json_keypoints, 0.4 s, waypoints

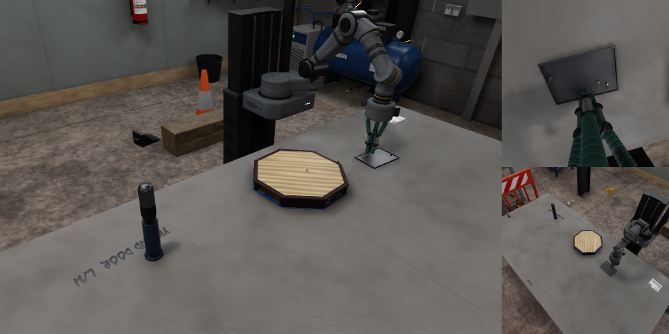R 526 72 22, 0 0 -100, 41 -91 0, 6. Base. Camera 1183 -1152 715, -63 58 -52, 66 75 4
{"arm": {"points": [526.3, 72.4, 141.8, 520.4, 84.0, 21.8, 531.2, 59.8, 21.8]}, "base": [0.0, 0.0, 0.000]}

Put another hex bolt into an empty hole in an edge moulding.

{"arm": {"points": [526.3, 72.3, 143.8, 520.5, 83.9, 23.8, 531.2, 59.9, 23.8]}}
